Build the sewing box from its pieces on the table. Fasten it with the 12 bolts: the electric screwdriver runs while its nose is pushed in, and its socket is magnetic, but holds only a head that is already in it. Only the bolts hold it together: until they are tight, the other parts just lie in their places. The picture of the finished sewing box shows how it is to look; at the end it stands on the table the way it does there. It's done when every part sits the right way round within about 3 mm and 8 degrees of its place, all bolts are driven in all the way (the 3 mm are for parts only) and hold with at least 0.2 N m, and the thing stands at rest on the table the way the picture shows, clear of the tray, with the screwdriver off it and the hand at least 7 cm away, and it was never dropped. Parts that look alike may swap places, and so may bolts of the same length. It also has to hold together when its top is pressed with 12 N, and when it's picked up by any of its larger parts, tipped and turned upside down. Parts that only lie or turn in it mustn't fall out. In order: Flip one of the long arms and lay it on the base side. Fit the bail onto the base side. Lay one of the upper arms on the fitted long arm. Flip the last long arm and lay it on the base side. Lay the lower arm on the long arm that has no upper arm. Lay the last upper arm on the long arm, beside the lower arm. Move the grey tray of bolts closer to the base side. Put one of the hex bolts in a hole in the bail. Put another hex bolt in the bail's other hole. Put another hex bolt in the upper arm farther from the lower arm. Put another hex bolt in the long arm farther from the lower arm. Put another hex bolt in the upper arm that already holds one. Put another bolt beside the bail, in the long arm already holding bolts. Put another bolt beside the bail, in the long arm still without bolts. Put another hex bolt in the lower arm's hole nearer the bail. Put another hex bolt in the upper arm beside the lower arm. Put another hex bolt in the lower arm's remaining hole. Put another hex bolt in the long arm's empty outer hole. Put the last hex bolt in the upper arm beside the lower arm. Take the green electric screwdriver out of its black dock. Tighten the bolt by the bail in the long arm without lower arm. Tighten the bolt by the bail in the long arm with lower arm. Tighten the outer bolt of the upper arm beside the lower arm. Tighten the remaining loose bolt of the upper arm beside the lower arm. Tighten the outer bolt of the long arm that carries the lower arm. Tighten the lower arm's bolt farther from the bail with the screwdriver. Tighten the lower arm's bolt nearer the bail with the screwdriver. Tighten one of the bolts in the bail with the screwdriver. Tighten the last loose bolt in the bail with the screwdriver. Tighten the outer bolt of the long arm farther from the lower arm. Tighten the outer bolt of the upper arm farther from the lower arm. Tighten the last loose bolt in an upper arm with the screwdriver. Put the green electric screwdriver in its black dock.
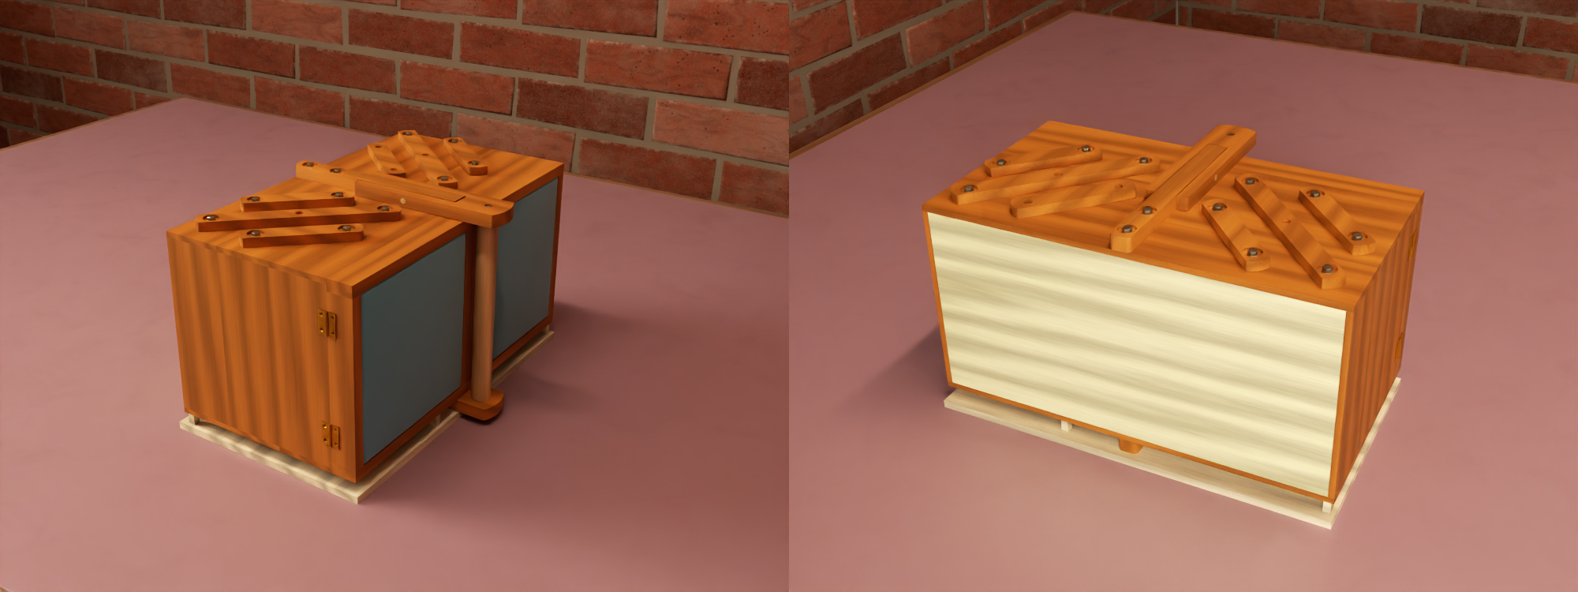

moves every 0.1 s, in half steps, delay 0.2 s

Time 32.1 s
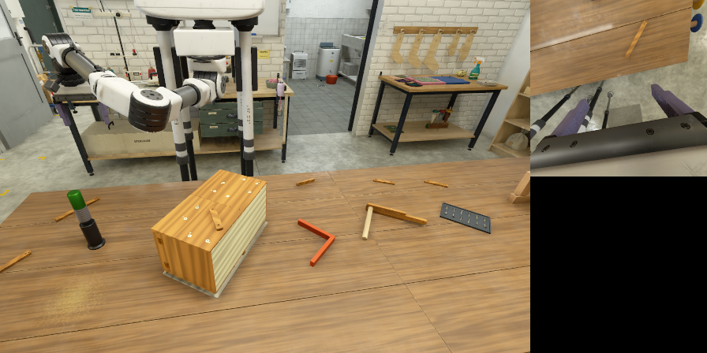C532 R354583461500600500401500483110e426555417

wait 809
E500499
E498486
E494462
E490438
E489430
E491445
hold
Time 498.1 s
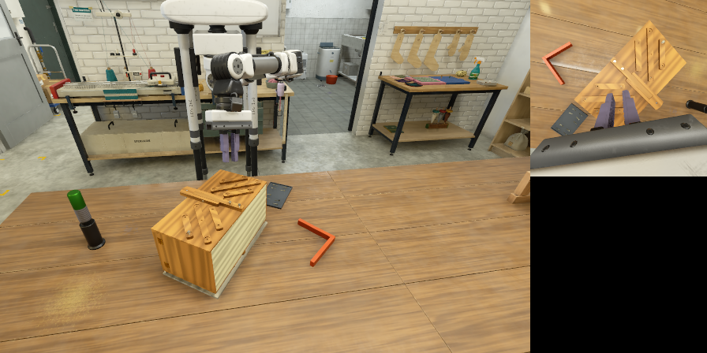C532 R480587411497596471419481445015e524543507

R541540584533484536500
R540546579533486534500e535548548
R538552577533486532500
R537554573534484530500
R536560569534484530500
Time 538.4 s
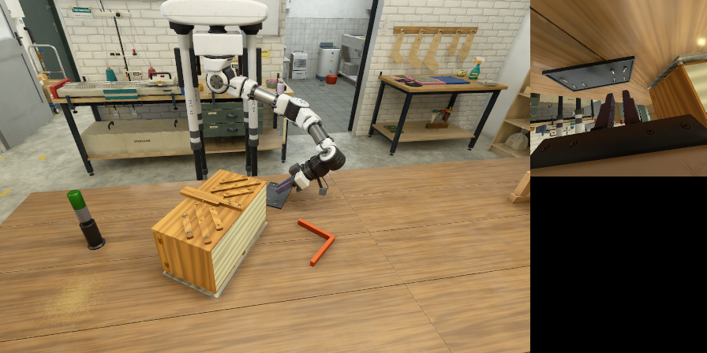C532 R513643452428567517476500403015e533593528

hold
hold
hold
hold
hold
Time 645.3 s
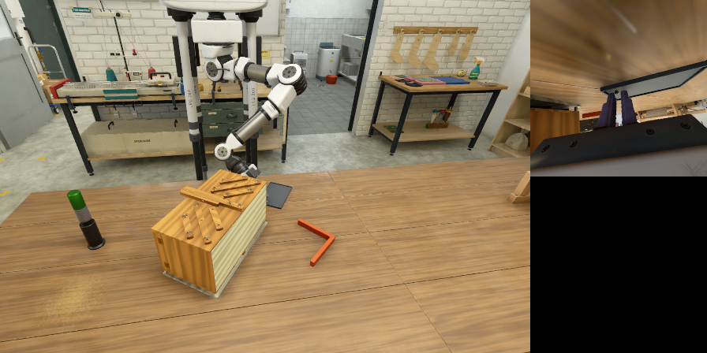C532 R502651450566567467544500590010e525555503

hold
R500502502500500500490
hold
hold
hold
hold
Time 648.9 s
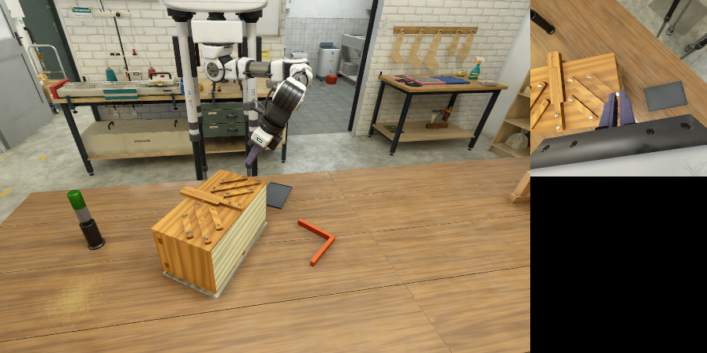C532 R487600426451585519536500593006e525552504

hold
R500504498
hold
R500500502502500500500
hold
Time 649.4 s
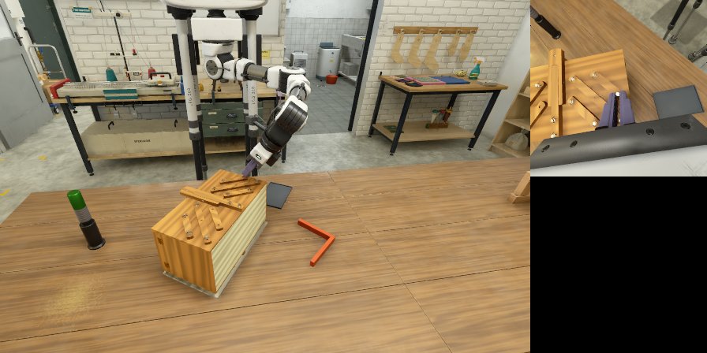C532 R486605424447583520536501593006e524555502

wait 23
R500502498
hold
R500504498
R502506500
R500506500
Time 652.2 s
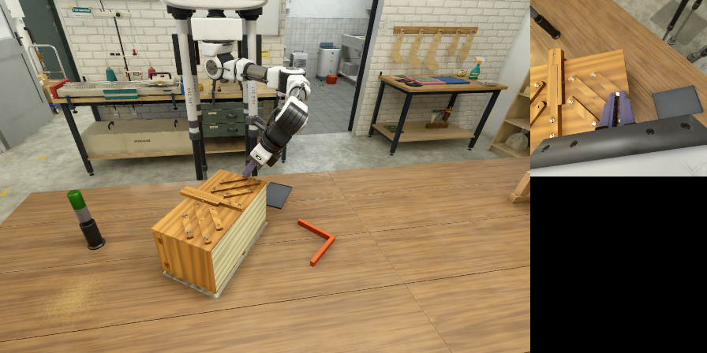C532 R486606424447582521536500593006e524555502

R500506500
R500504500
R500504500
hold
hold
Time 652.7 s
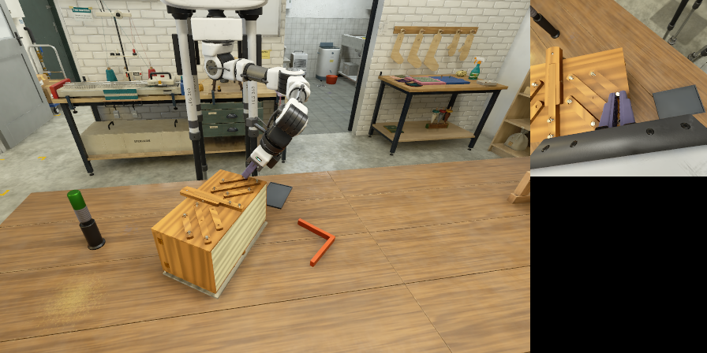C532 R486607424447582521536500593006e524556502

hold
hold
hold
hold
hold
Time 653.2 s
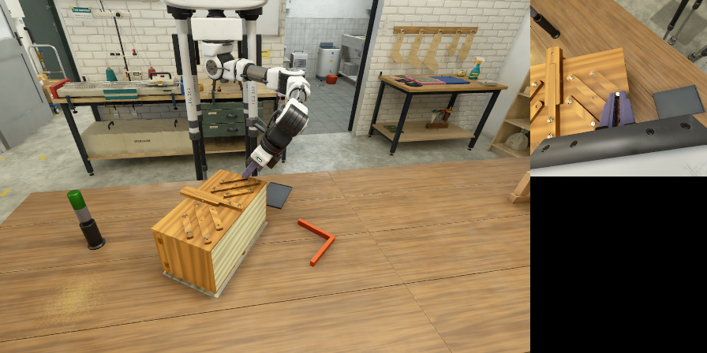C532 R486607424447582521536500593006e524556502

hold
hold
hold
hold
hold
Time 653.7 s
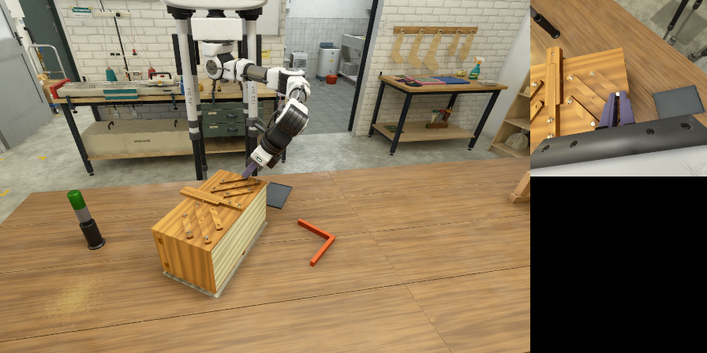C532 R486607424447582521536500593006e524556502

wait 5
R500500500
hold
hold
R500502502
hold
R500504500
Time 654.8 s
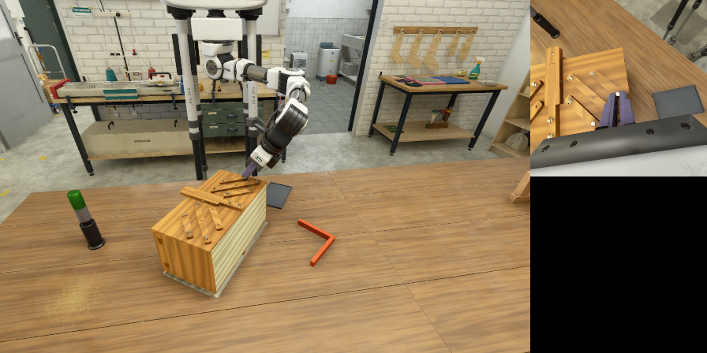C532 R486607424447582521536500593006e524556502

hold
hold
hold
hold
hold
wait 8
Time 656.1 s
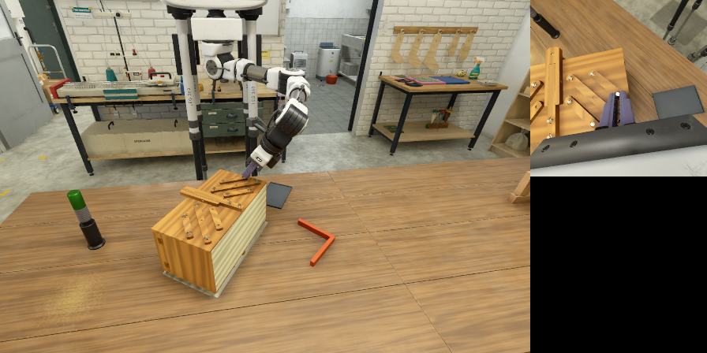C532 R486607424447582521536500593006e524556502

hold
hold
R498502500
R498500500
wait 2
R498500500
R498504500
hold
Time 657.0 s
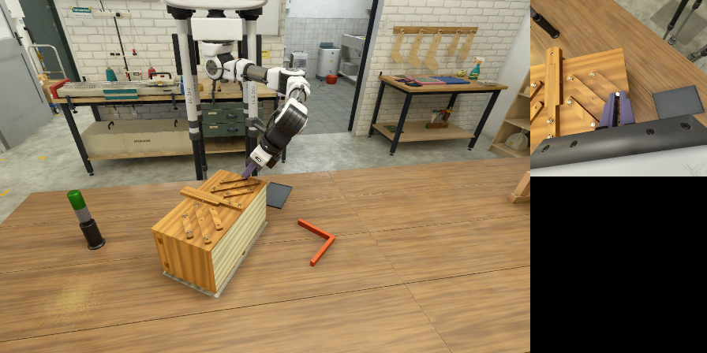C532 R485607424447582521536500593006e524556502

hold
R500500500
hold
hold
hold
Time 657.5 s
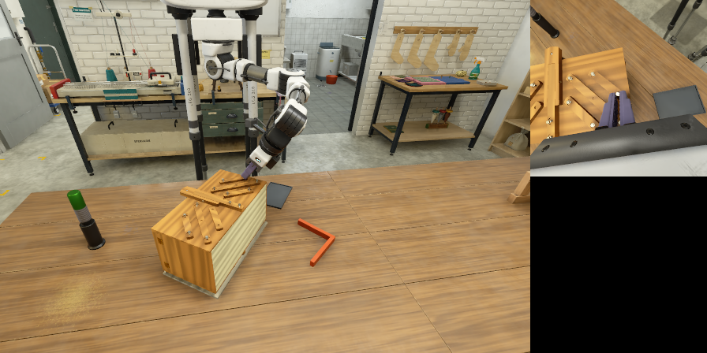C532 R485607424447582521536500593006e524556502

R500500500500500500515
R500500500500500500506
hold
hold
hold
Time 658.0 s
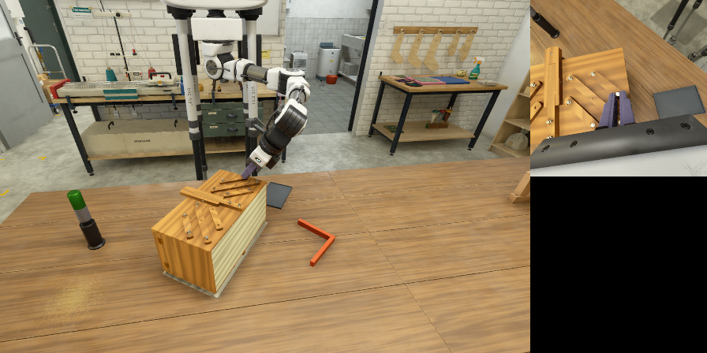C532 R485607424447582521536500593006e524556502

hold
hold
hold
hold
hold
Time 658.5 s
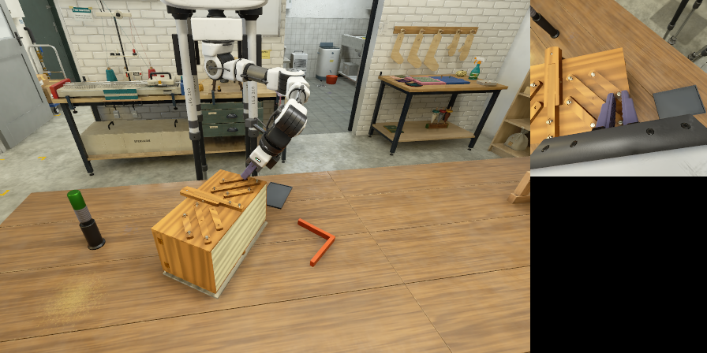C532 R485607424447582521536500593012e524556502

hold
hold
hold
hold
hold
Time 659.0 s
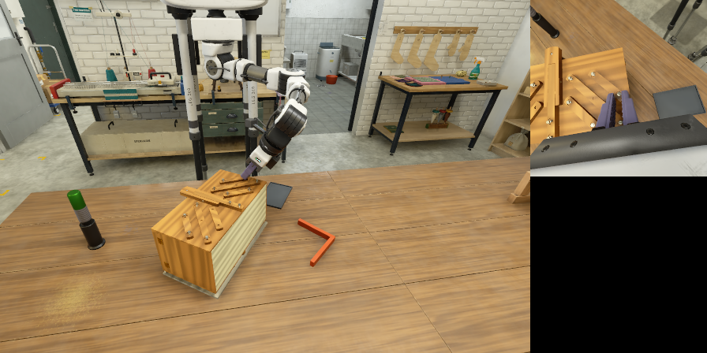C532 R485607424447582521536500593012e524556502

hold
hold
hold
hold
hold
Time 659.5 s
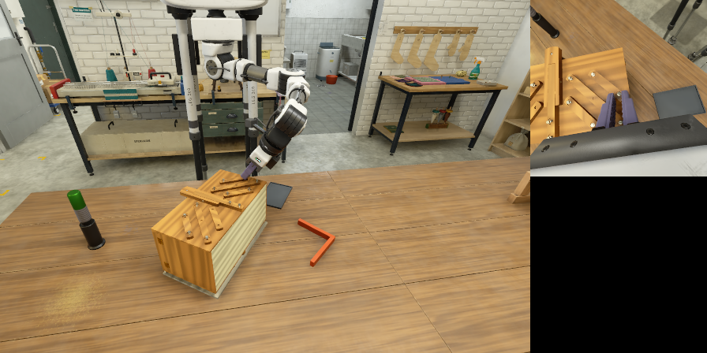C532 R485607424447582521536500593012e524556502

hold
hold
hold
hold
hold
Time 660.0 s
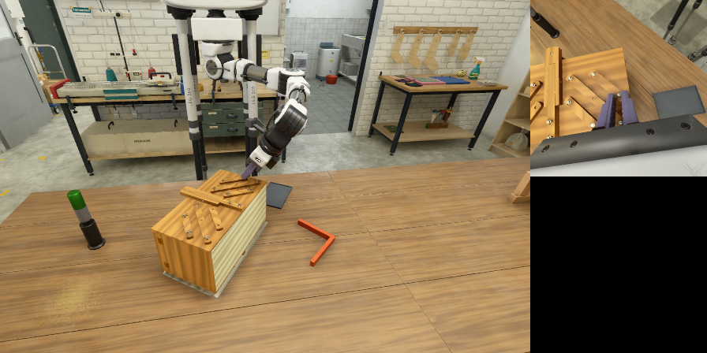C532 R485607424447582521536500593012e524556502

hold
hold
hold
hold
hold
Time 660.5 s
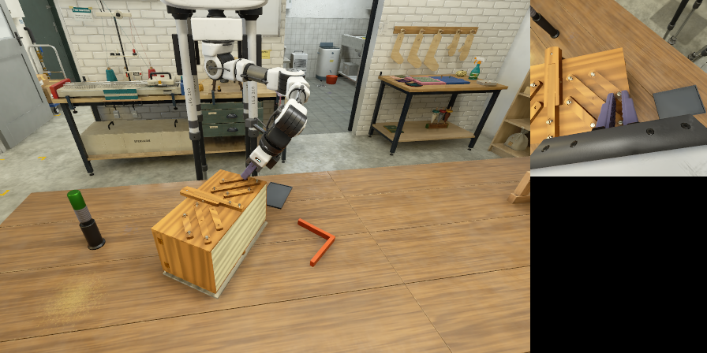C532 R485607424447582521536500593012e524556502

hold
hold
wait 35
R500494500
R500486500
R488474500498500498500
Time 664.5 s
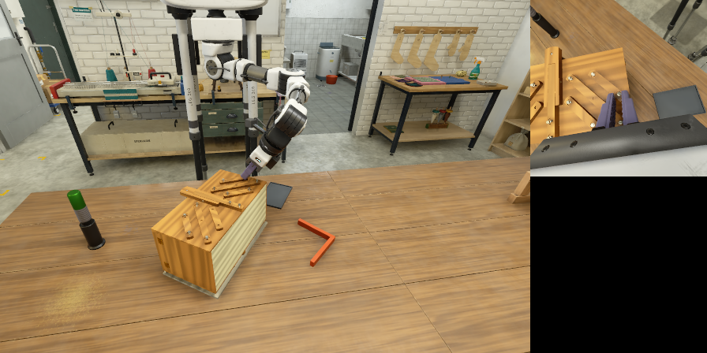C532 R485607424447582521536500593012e524556502

R469466503497500495500e504474503
R444462505495500491500
R421460510496500487538
R407464509494500485500e491460491
R401474508494500485500
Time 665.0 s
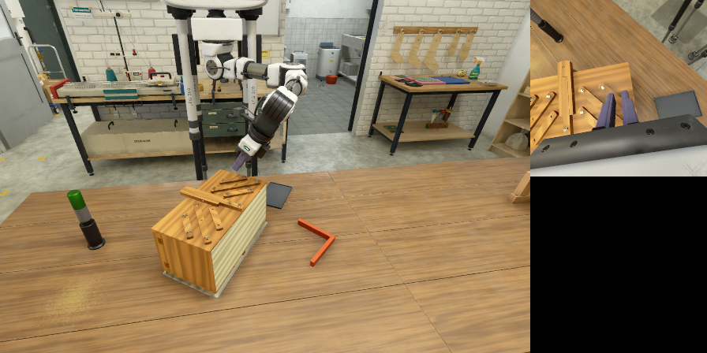C532 R474598425453586518536500593012e524550502

R399482510494500485500e478464476
R395488509494500485500
R395490507494500485500e461464463
R393490509494500485500
R393494511494500485500e448466459
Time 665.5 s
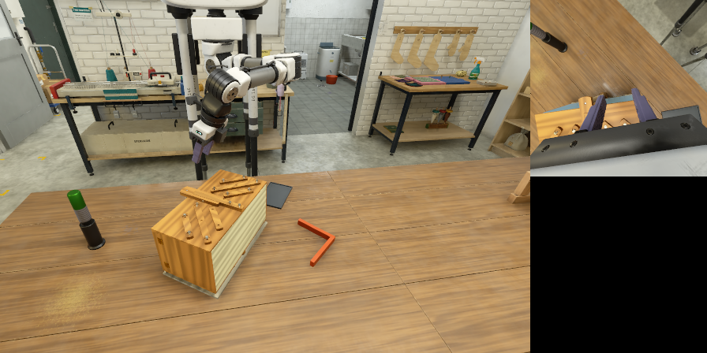C532 R447593427466593513536500593050e517540494

R395496509494500487500
R397498510494500485500e434468455
R395496509492500485500
R395496509492500485500e418470456
R397498508494500485500
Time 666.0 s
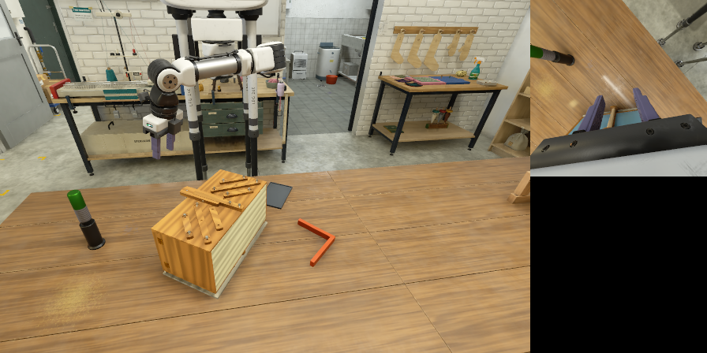C532 R418592430480598508536500593050e500531482

R397498508494500485500e405476460
R395500509494500485500
R399504508494500487500e398486469
R408506507494500487500
R428504507494500489500
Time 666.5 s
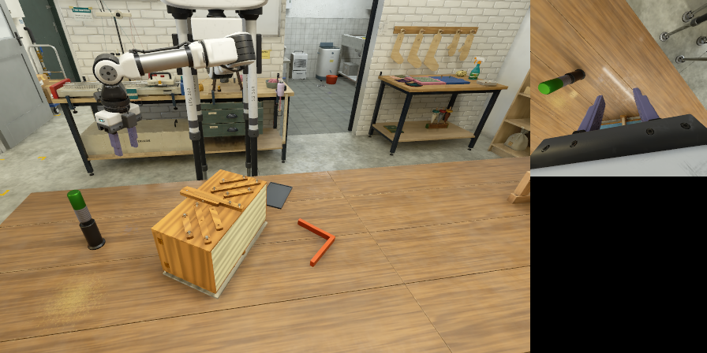C532 R391592432494600503536499593050e474526472

R450502506495500493500
R473500504
R489500502
R498500500500500500500
R500500500
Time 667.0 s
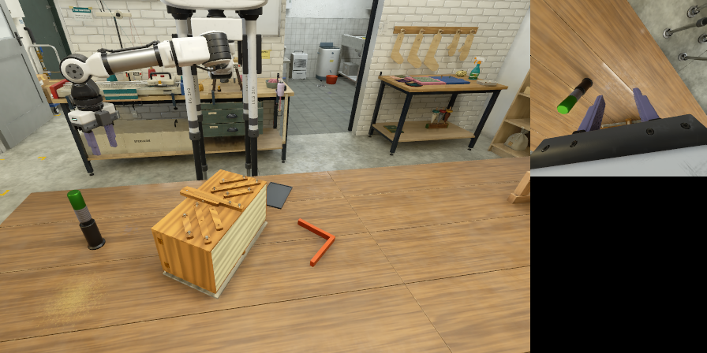C532 R379593434500600500536500593050e461526470

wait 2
B506499500
B518496500
B534492499
B547489499
B553488499
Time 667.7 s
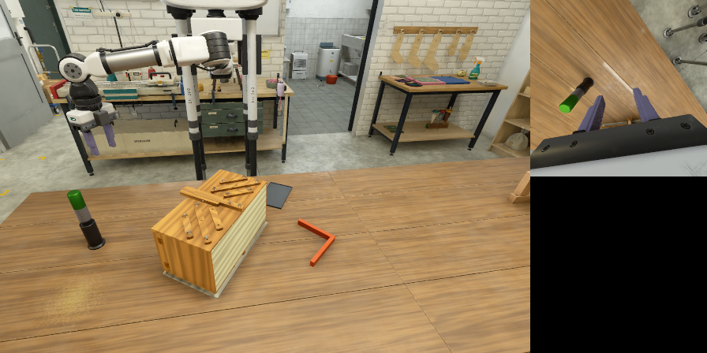C532 R379592429500600500536500593050e460526462

B553488499
B546490499
B535492499
B519496500
hold
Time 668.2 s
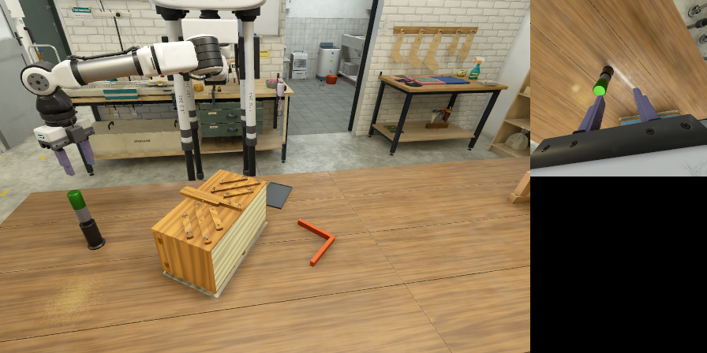C532 R376593402500600500536500593050e458526436

hold
hold
hold
hold
hold
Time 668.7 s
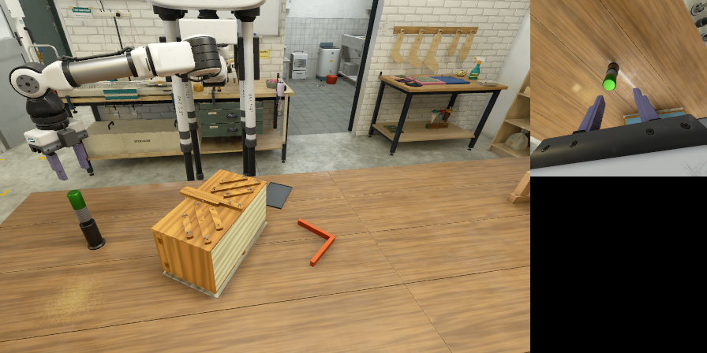C532 R376593400500600500536500593050e458526435

hold
hold
hold
hold
hold
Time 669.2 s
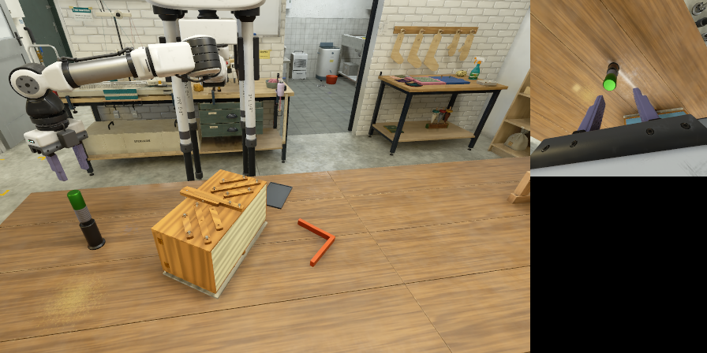C532 R376593399500600500536500593050e458526435

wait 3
R500506500
R498514500
R498520500
R500520500
R500518500
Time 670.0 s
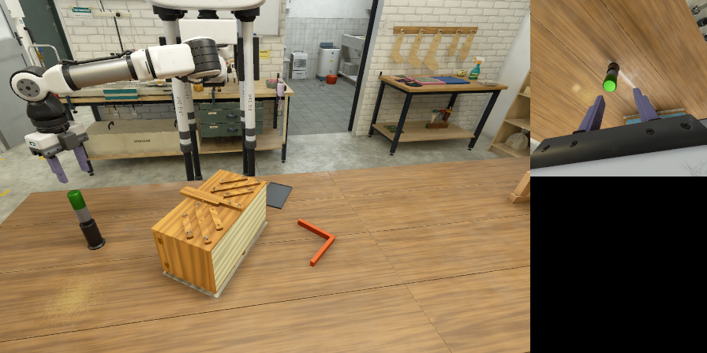C532 R376596399500600500536500593050e458528434

R498518500500500502500
R498512500
hold
hold
hold
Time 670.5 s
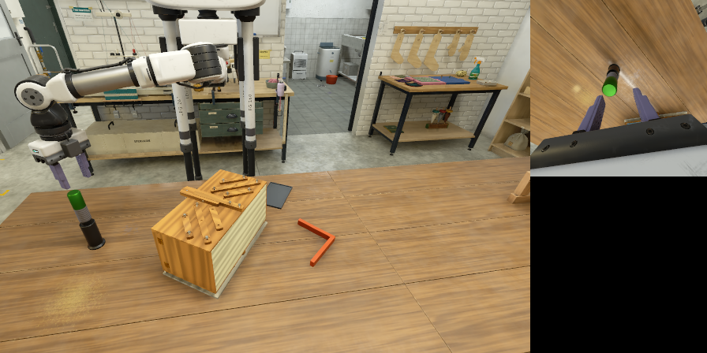C532 R376599399499600500536500593050e459530434

R500500500
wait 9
R498500498
R497500493
R493500491
R490502488
R490502486
R492502489
R495502491
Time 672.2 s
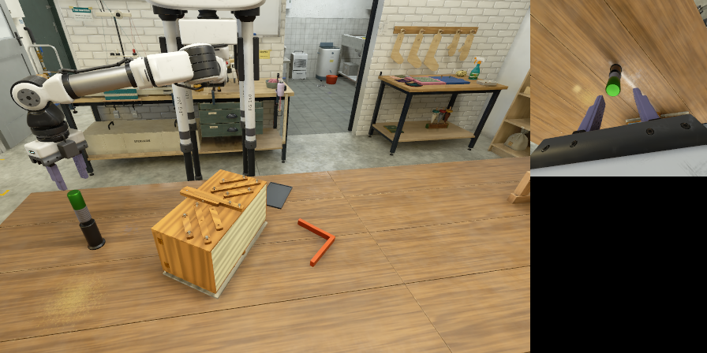C532 R374599397499600500536500593050e456531433

hold
hold
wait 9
R500502500500500500496
R498506500e496496501
R498514500
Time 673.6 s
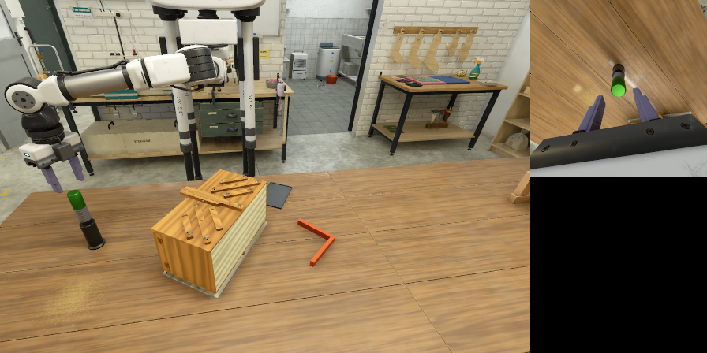C532 R373599395499600500536500593050e455531433

R498528500500500500506
R500544500
R500560500
R502568498e495530493
R500570500
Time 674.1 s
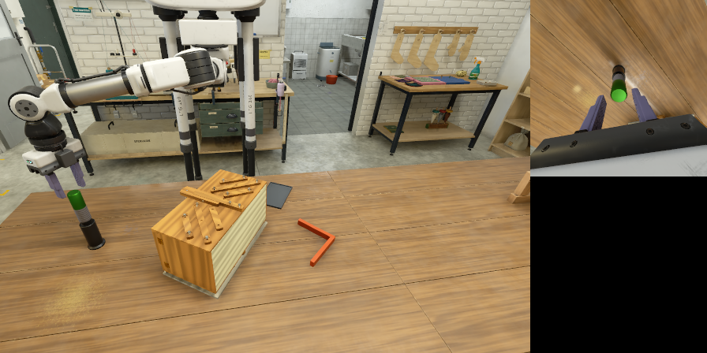C532 R373607395499600500536500593046e454536432

R498566500
R498554500
R498540500e494518497
R500524502
R500514502
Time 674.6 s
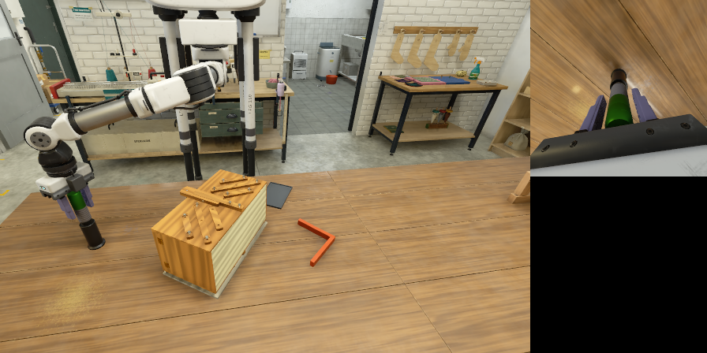C532 R373623395499600500536500593046e453543431

R502508500
hold
hold
R500504500500500500460
R500504500500500500460
R500504500500500500460
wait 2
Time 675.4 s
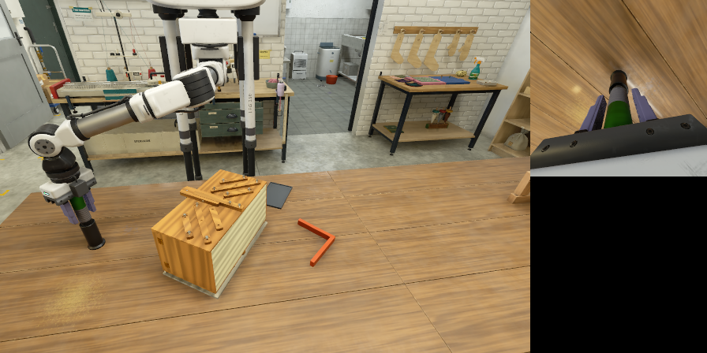C532 R373626396499600500536500593046e453544431

R500504500500500500466
hold
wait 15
R500498500
R500488498
R502468498
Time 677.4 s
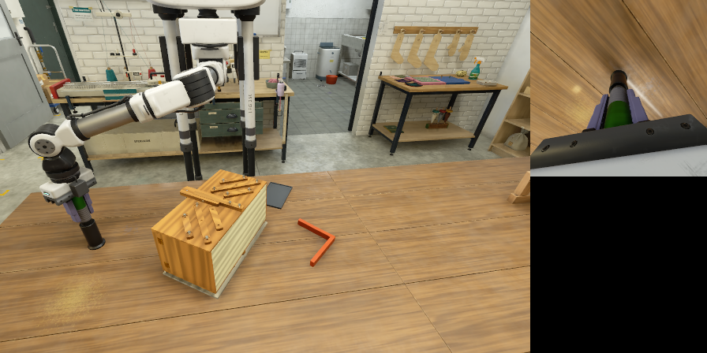C532 R373626396499600500536501593031e453544431

R502442500e503468505
R500426502
R500416500
R505410497e505454507
R512410498
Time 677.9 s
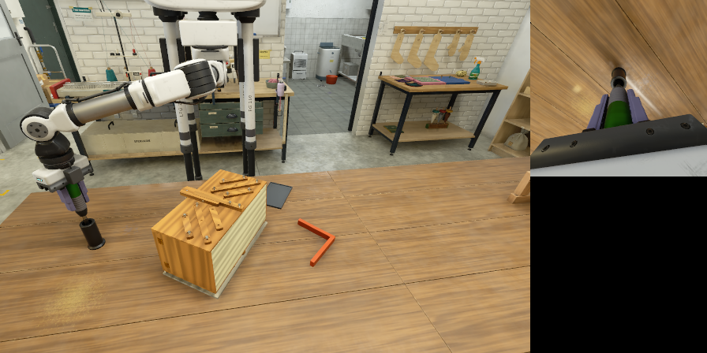C532 R373611395499600500536501593031e454537432

R523412497e520452511
R541418498
R559424497
R573436497
R584446493e568494517
